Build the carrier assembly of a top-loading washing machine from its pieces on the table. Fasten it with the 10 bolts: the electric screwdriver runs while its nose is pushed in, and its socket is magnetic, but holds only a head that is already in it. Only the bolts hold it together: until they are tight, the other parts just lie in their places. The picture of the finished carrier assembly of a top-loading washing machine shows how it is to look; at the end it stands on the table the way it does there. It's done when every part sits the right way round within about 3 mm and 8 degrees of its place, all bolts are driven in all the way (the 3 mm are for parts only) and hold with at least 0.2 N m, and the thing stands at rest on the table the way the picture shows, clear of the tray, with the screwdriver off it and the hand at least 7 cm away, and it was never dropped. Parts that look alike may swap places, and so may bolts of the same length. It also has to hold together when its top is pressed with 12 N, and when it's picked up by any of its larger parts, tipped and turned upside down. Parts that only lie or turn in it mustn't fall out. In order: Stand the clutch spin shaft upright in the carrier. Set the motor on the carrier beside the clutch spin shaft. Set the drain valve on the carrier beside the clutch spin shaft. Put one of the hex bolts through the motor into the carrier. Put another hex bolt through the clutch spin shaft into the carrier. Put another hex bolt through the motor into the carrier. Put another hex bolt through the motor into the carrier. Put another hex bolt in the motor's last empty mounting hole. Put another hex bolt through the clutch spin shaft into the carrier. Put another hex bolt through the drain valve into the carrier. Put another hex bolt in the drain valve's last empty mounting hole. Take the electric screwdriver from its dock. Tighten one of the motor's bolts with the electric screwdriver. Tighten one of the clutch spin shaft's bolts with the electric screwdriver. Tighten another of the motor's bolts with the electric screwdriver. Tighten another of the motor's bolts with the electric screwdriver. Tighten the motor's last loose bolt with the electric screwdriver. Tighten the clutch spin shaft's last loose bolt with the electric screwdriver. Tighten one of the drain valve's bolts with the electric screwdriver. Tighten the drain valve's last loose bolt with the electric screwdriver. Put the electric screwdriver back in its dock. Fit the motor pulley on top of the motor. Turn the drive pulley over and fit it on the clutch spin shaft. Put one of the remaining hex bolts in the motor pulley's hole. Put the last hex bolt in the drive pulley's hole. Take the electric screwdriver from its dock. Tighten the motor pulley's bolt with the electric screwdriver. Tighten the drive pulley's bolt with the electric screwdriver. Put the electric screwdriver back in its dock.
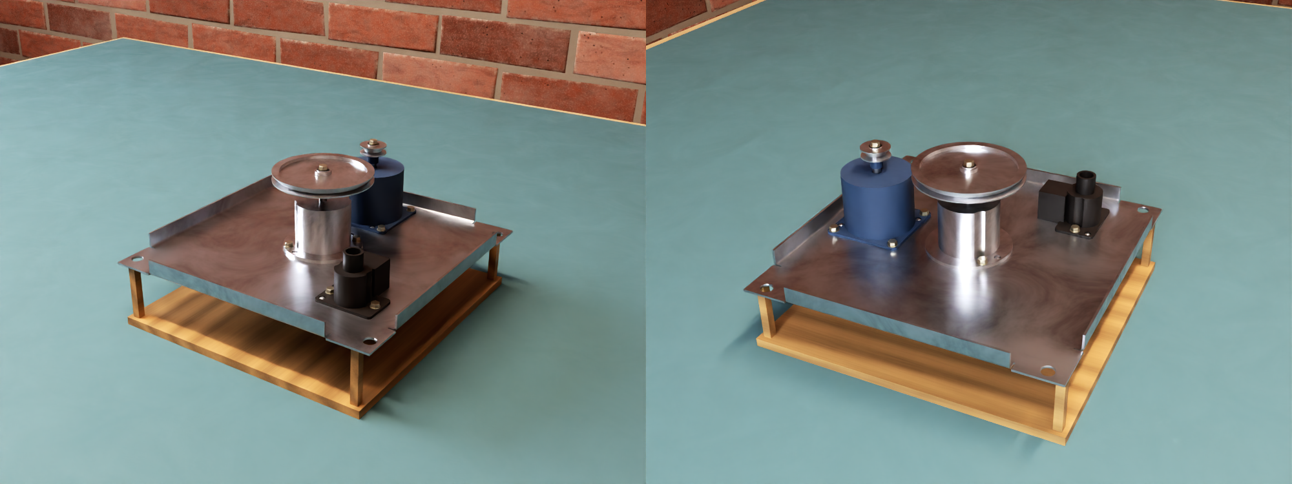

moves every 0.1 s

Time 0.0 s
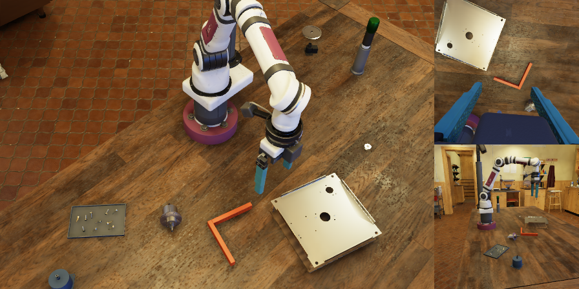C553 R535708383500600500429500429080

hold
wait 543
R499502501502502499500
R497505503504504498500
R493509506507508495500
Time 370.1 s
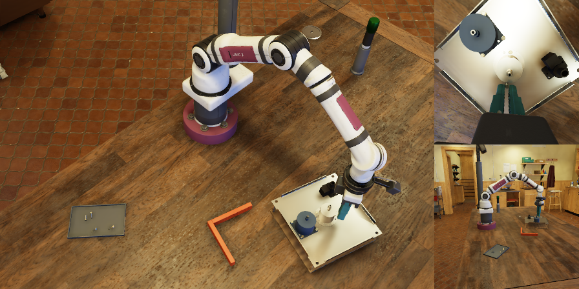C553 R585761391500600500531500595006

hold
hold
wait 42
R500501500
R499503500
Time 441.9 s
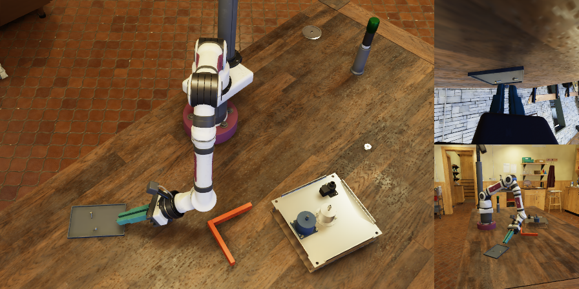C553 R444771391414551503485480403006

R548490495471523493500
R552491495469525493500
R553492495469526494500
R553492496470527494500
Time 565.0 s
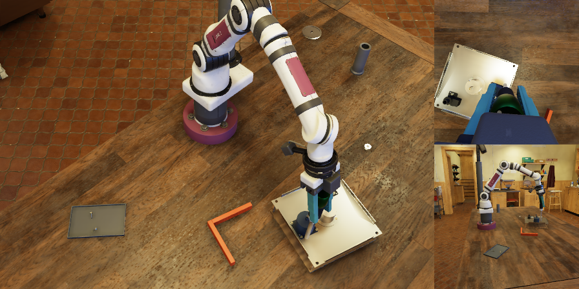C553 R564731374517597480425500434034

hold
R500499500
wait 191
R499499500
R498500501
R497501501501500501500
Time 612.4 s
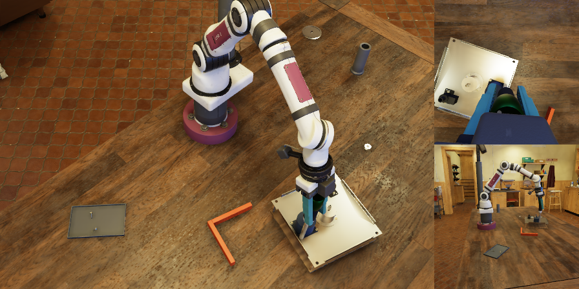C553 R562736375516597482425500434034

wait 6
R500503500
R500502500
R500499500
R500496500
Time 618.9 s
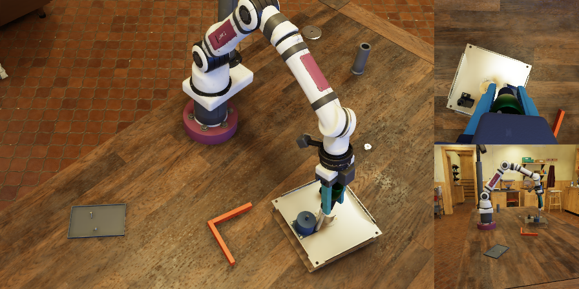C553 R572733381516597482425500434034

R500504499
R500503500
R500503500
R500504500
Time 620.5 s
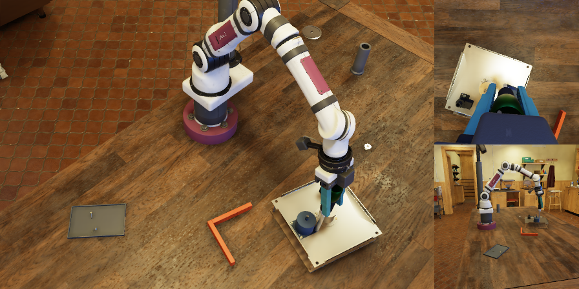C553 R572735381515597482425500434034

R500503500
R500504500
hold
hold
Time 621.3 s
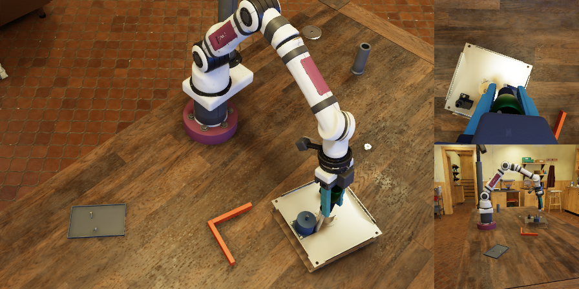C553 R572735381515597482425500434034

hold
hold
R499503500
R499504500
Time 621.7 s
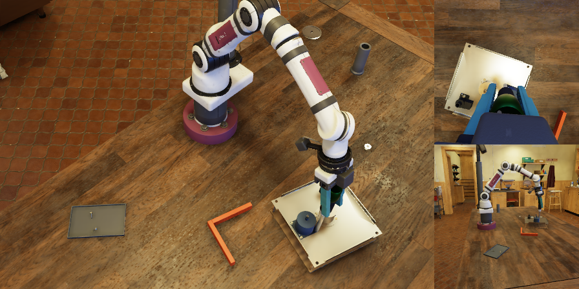C553 R572735381516597482425500434034

R500504500
hold
hold
R500504500
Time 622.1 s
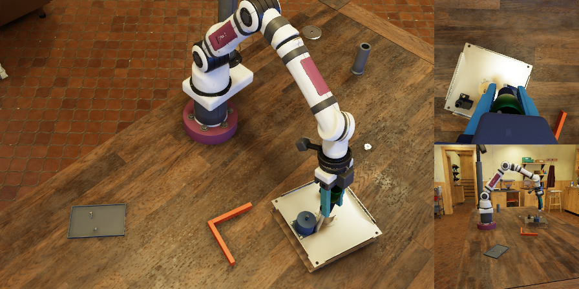C553 R572736381515597482425500434034

hold
hold
hold
R500504500
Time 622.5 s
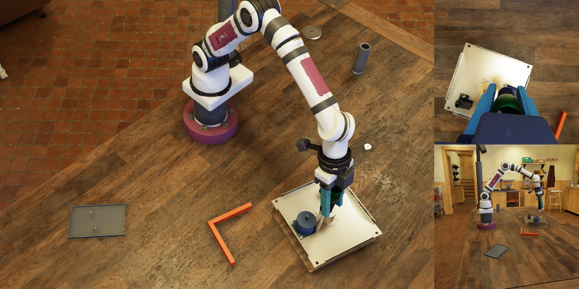C553 R572736381515597482425500434034

hold
hold
hold
hold
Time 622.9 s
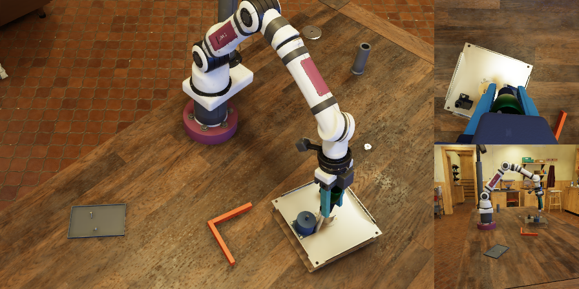C553 R572736381515597482425500434034

hold
hold
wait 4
R500504500
hold
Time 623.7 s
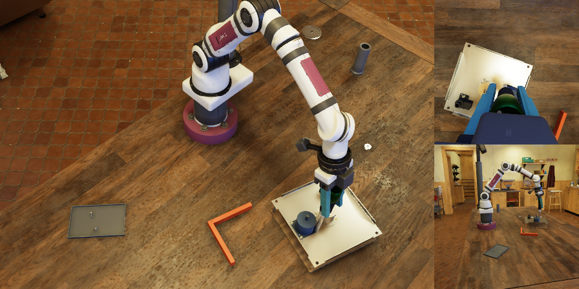C553 R572736381515597482425500434034

hold
hold
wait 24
R500503500
R500502499
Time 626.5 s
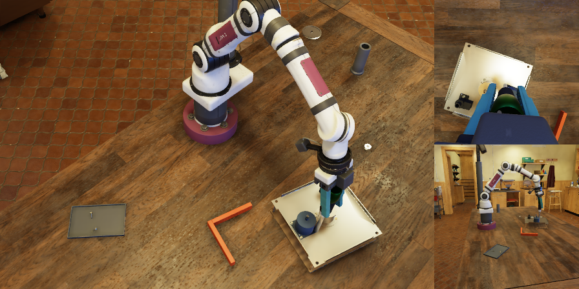C553 R572736381515597482425500434034

R500500499
R501497499
R505492500
R511488500
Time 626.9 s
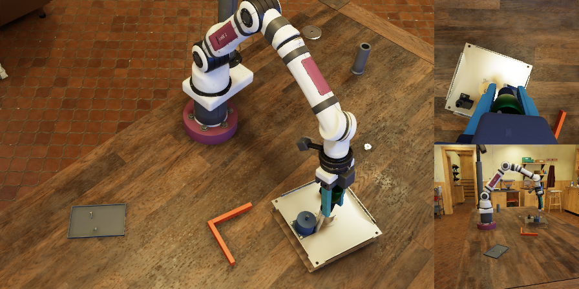C553 R572735380515597483425500434034

R518485503
R521486508
R523490511
R522496513
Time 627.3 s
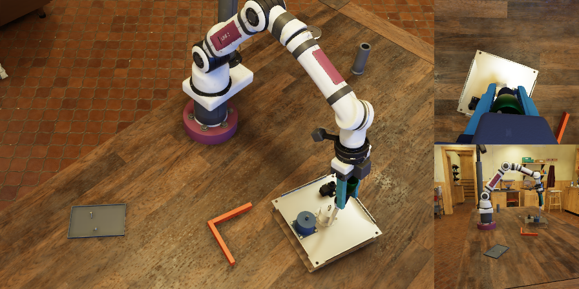C553 R581729383515597482424500434034

R518501514
R511504512
R505504509
R501504505
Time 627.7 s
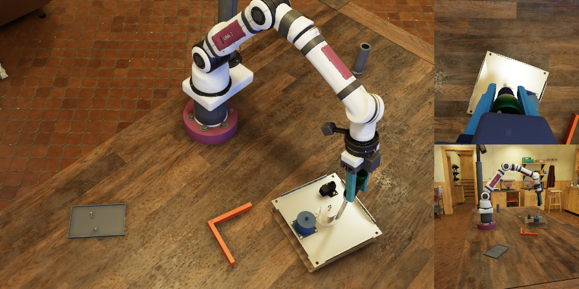C553 R586731388515597482425500434034

R499503501
R499501500
hold
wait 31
R499500500
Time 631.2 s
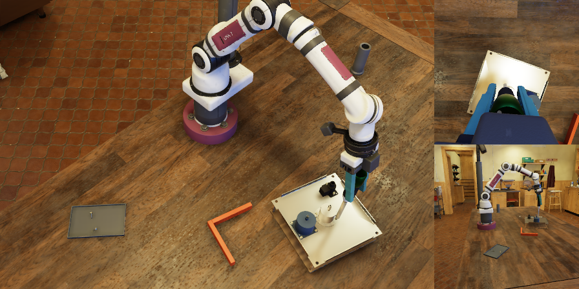C553 R586732388516597482425500434034

R499501500
R498503500
R499503500
R500503500
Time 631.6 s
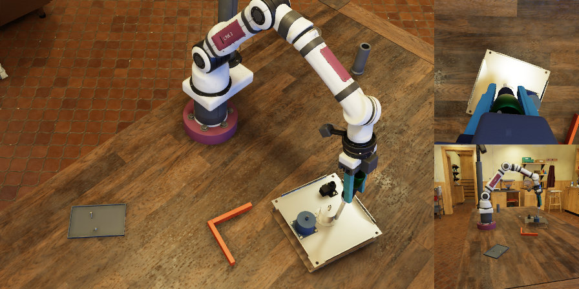C553 R586733388516597482425500434034

R500504501
R500504501
R500506501
R500506501
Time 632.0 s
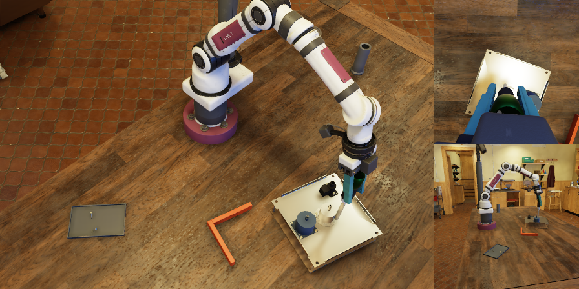C553 R586734389515597482425500434034

R500505501
R500505501
hold
R500505501
hold
hold
hold
hold
hold
R500506501
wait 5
R500507501
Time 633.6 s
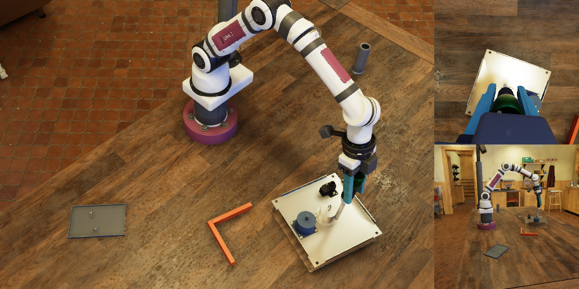C553 R586734389515597482425499434034

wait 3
R500508501
hold
hold
R500509500
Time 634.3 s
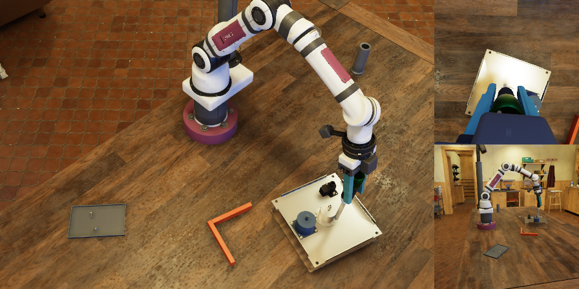C553 R586734389515597481425499434034

R500509501
R499509501
hold
hold
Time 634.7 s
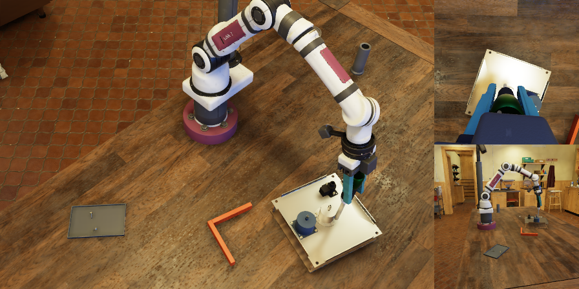C553 R586734389516597482425500434034

hold
R500510501
hold
hold
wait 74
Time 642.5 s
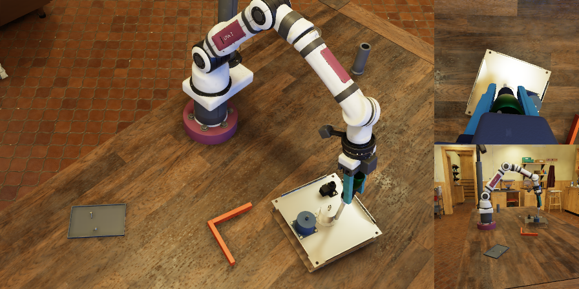C553 R586734389515597482425499434034

hold
hold
hold
hold
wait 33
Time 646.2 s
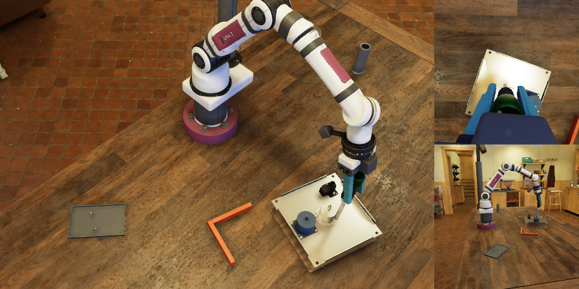C553 R586734389515597482425499434034

hold
hold
hold
hold
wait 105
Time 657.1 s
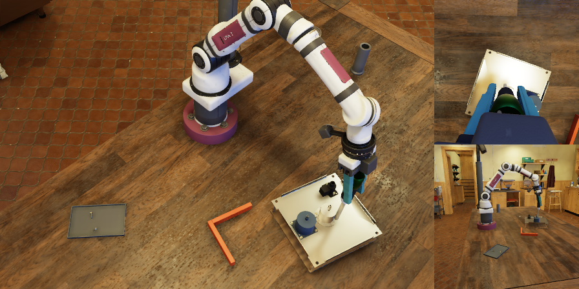C553 R586734389515597482425499434034

hold
hold
hold
hold
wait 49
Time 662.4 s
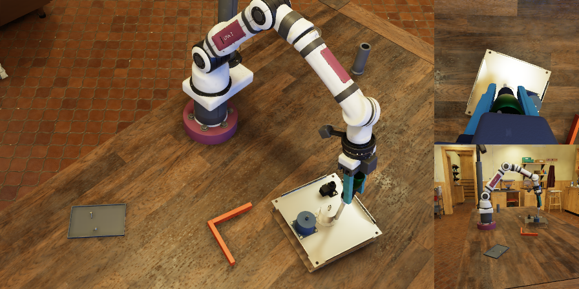C553 R586734389515597482425499434034

R500509501
R500508502
R500506502
R500505502
R500503501
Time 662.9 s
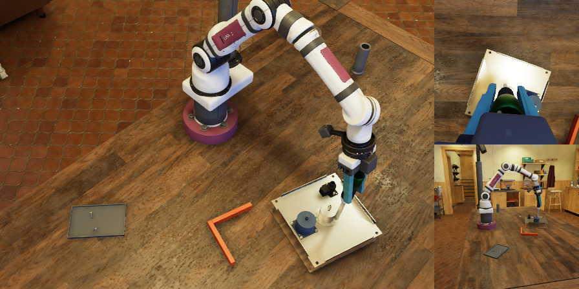C553 R586734389515597481425499434034

hold
R500503501
hold
hold
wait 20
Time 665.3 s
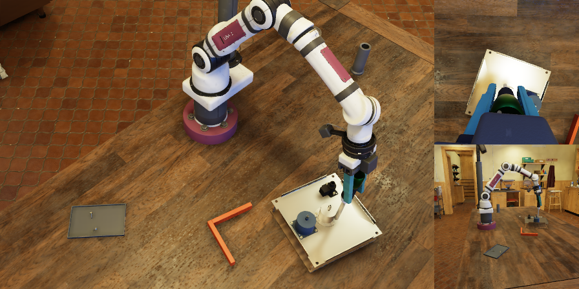C553 R586734389515597481425499434034

hold
hold
hold
hold
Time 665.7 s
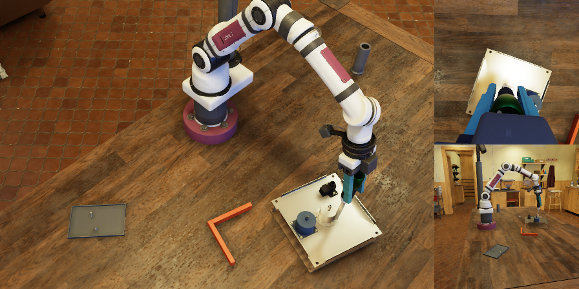C553 R586734389515597482425500434034

hold
hold
hold
hold
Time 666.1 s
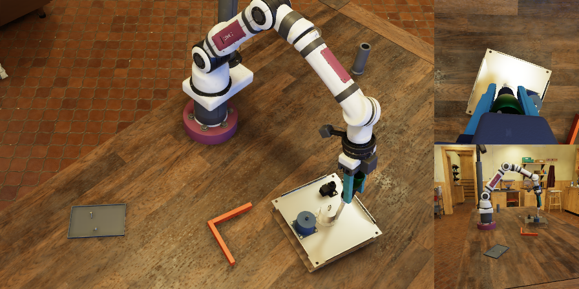C553 R586734389515597482425500434034

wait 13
R500502500
R500501500
R500500500
R500499500
R500498500
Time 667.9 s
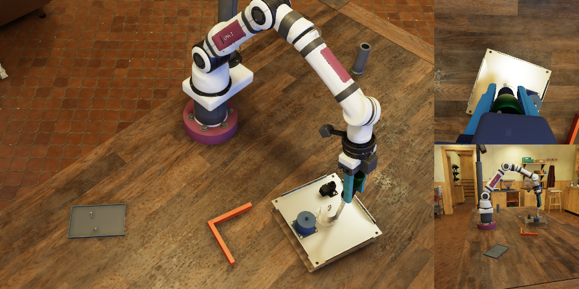C553 R586734389515597482425500434034

R500497500
R500495500
R500494500
R500495500
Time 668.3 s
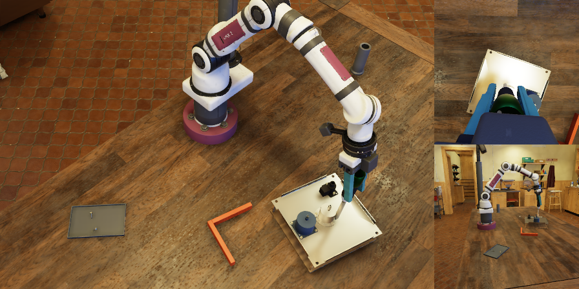C553 R586732389516597482425500434034

R500495499
hold
hold
R500499500
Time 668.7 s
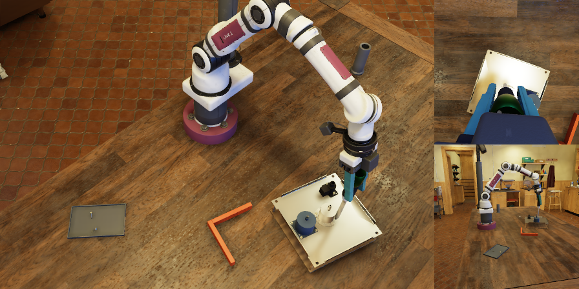C553 R586732389516597482425500434034

hold
hold
hold
hold
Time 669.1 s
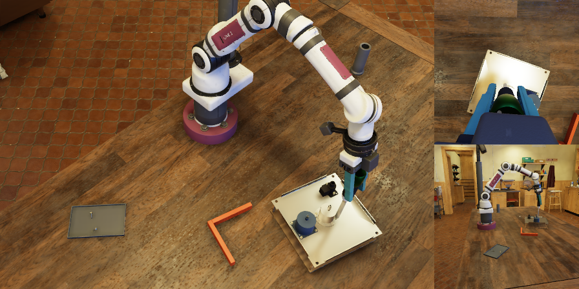C553 R586731389516597482425500434034

hold
hold
hold
hold
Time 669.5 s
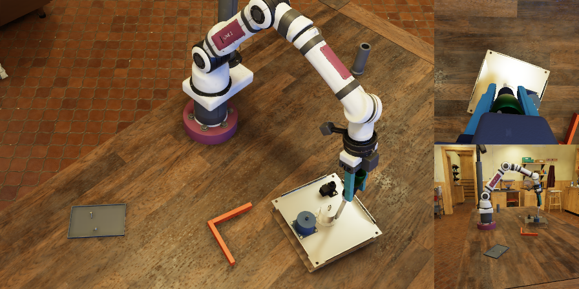C553 R586731389516597482425500434034

hold
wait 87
R500500501
R499502501
R499503500
